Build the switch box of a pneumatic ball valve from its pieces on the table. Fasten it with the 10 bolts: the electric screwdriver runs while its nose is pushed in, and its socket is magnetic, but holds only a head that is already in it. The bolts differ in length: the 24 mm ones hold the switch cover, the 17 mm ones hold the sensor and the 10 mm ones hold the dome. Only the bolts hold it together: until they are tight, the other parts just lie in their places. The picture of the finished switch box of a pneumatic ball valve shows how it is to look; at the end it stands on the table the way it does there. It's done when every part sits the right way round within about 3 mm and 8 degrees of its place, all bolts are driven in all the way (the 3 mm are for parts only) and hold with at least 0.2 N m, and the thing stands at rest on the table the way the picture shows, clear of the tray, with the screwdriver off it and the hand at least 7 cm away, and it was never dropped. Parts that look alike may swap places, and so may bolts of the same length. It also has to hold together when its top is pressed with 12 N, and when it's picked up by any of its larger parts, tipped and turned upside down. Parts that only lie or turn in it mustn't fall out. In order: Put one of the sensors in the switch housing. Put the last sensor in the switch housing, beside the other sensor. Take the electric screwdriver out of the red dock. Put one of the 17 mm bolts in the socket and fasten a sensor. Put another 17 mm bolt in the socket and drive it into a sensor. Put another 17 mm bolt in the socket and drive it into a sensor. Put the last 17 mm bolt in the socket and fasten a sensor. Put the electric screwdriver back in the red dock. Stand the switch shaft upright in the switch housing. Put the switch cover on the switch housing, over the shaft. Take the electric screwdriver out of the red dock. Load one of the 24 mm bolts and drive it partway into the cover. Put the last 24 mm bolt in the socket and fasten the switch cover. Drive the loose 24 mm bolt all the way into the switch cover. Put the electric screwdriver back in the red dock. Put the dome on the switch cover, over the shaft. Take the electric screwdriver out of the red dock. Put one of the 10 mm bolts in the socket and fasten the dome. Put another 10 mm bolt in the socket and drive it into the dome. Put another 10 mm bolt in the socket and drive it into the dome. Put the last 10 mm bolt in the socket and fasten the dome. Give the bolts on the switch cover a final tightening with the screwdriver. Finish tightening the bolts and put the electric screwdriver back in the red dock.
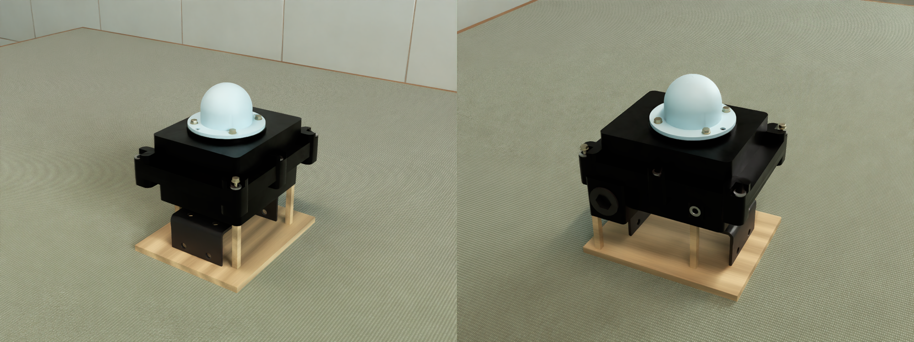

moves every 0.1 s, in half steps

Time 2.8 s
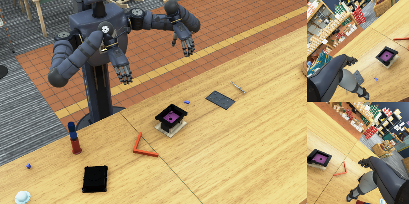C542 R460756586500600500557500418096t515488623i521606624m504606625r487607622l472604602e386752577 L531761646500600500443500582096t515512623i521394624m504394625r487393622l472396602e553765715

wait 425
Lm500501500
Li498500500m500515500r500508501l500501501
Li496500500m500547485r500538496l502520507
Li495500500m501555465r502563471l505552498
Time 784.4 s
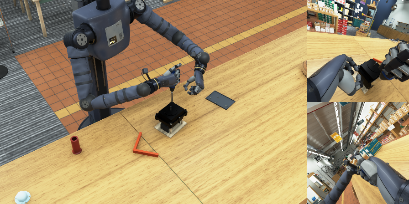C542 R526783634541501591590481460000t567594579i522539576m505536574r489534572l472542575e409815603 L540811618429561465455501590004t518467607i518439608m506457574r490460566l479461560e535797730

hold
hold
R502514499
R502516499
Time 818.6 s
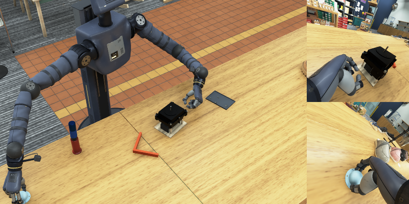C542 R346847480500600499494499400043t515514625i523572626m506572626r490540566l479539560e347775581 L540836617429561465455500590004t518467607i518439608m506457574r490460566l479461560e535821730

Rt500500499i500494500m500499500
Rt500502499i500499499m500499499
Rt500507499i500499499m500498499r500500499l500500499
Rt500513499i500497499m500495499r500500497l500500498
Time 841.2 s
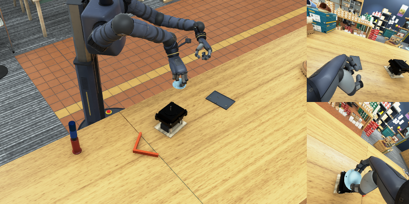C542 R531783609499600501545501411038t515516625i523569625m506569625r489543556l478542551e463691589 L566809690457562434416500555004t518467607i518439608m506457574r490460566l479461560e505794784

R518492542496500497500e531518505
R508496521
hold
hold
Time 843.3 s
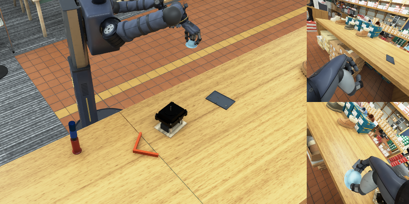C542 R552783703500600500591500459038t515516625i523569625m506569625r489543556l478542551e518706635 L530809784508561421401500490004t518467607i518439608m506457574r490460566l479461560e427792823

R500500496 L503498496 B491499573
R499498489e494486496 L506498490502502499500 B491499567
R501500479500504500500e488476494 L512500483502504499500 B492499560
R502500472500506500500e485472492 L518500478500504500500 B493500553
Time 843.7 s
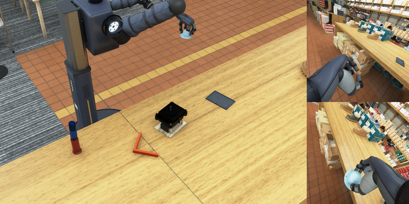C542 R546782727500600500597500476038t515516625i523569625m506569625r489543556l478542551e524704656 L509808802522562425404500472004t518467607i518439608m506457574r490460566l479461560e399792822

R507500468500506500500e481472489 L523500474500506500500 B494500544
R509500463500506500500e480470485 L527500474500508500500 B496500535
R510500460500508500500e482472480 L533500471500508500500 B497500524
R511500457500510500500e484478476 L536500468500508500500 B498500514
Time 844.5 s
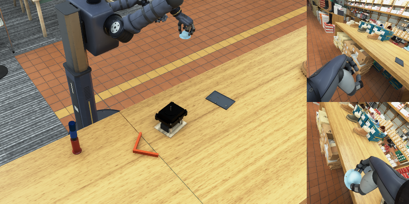C542 R545783723500600500597500476038t515516625i523569625m506569625r489543556l478542551e521695659 L510809799521561424404500473004t518467607i518439608m506457574r490460566l479461560e398794816

R500500496500502500500
L498498501
R499500498
L501500497
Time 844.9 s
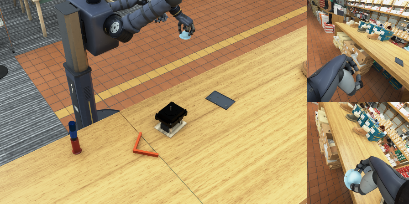C542 R545783723500600500597500475038t515516625i523569625m506569625r489543556l478542551e520694659 L510809799521561424404500473004t518467607i518439608m506457574r490460566l479461560e399794816

hold
R499500503 L498500501
R498500501 L498500501
hold
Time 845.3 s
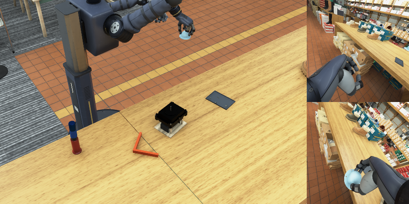C542 R545783723500600500597500475038t515516625i523569625m506569625r489543556l478542551e520694659 L510809799521561424404500473004t518467607i518439608m506457574r490460566l479461560e398794816

hold
hold
hold
hold
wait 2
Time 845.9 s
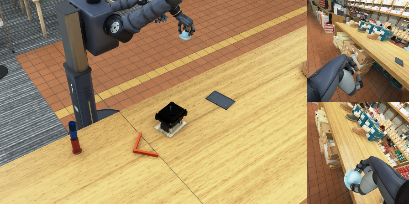C542 R545783723500600500597500475038t515516625i523569625m506569625r489543556l478542551e520694659 L510809799521561424404500473004t518467607i518439608m506457574r490460566l479461560e399794816

B503500500
B511500499
R502500499 L503500501 B522500499
L507504501 B532500498
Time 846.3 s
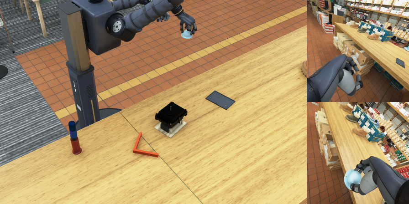C542 R549782726500600500597500475038t515516625i523569625m506569625r489543556l478542551e524694662 L515808802522561424404501473004t518467607i518439608m506457574r490460566l479461560e403794819

R508504503 B541500497
R504502500 L507502501 B549500497
R504500498500502500500 L504500500500502500500 B556500497
R502500499 L502500499 B561500496
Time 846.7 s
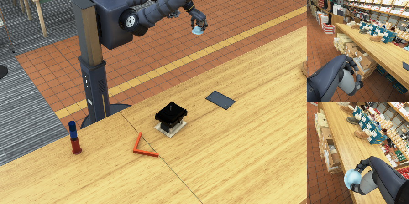C542 R568782739500600500596500473038t515516625i523569625m506569625r489543556l478542551e540694673 L534808815520561424403500475004t518467607i518439608m506457574r490460566l479461560e420794831

R502502499 L504502498 B565500495
B567500495
R501500497 B567500495
B566499495
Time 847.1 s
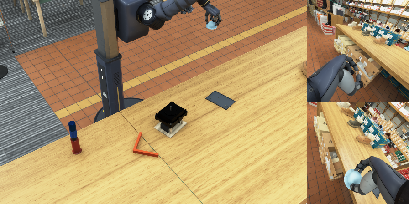C542 R591783754500600500596500472038t515516625i523569625m506569625r489543556l478542551e562694689 L559809831519561423403500476004t518467607i518439608m506457574r490460566l479461560e445794849

L499498498 B563499495
R500500500 L499498498 B558500497
R499500503 L496500502 B552500499
R495498504 L493498503 B545500497
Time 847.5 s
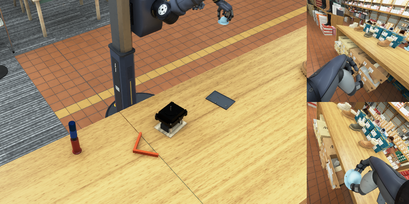C542 R612783768500600500596500471038t515516625i523569625m506569625r489543556l478542551e582694704 L580809845518561423403500477004t518467607i518439608m506457574r490460566l479461560e467794865

R496496500 B537500497
B527500498
R496498497 B517500499
L495496498
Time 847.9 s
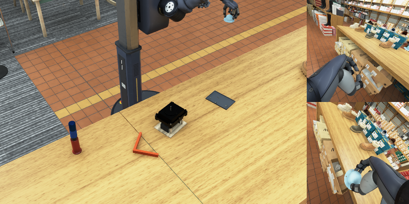C542 R620783774500600500595500470038t515516625i523569625m506569625r489543556l478542551e592694711 L589809851517561423402500478004t518467607i518439608m506457574r490460566l479461560e478794872

B501500497
R495496494 L499498494 B500500492
R500498487500502500500 L509500487500502500500 B500500486
R508502479500504500500 L518502483500504500500 B501500480
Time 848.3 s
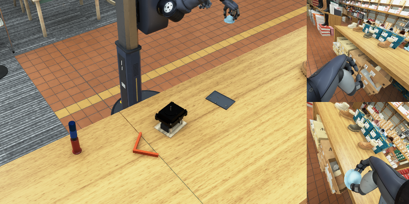C542 R620782768500600500594500466038t515516625i523569625m506569625r489543556l478542551e591694708 L592809846515561422402500482004t518467607i518439608m506457574r490460566l479461560e481794872

R505502473500504500500 L519500480500504500500 B501500475
R501500473500504500500 L517500479500504500500 B501500469
R499498474500506500500 L512498479500506500500 B502500464
R500498476500506500500 L512498479 B503500459
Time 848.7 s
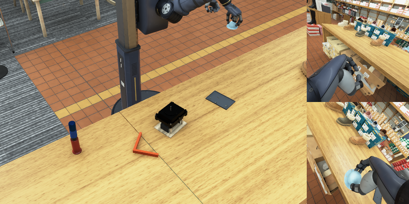C542 R621782748500600500589500454038t515516625i523569625m506569625r489543556l478542551e586695693 L604808830504561421400501495004t518467607i518439608m506457574r490460566l479461560e497794870

R500500478500504500500 L515500480500504500500 B502500454
R500502478500504500500 L512502479500506500500 B502500449
R495500476500504500500 L509498478 B503500445
R494498478500504500500 L508498479500504500500 B504500441
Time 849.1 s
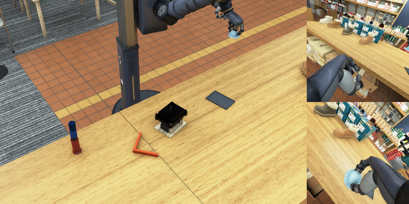C542 R619783722500600500578500438038t515516625i523569625m506569625r489543556l478542551e575695674 L618809805489561421401500514004t518467607i518439608m506457574r490460566l479461560e519794863

R495498480500504500500 L507500481500504500500 B503500436
R496500482500504500500 L507500481500504500500 B503500432
R493500481500504500500 L504498480 B504500429
R492500484500504500500 L503498483502502499500 B504500427
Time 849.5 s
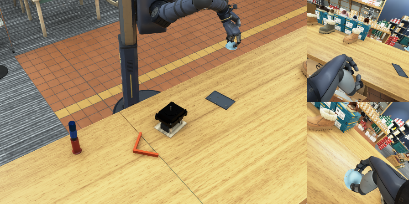C542 R609783690500600500561500421038t515516625i523569625m506569625r489543556l478542551e555696654 L627808772471561426407500537004t518467607i518439608m506457574r490460566l479461560e544794851

R492500488 L502500486502504499500 B504500424
R493500490500502500500 L500500487 B504500421
R493498490500504500500 L498500487500502500500 B505500419
R491498491 L499500489500502500500 B505500417
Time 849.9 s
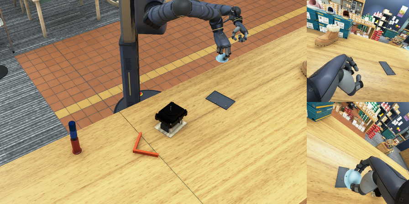C542 R590782660500600500539500408038t515516625i523569625m506569625r489543556l478542551e529696638 L628809734453561437420500560004t518467607i518439608m506457574r490460566l479461560e568793831

R492500493 L499498489 B504500415
R493500494 L496498491500502500500 B504499414
R494498496500502500500 L496498495 B505499414
B505499415
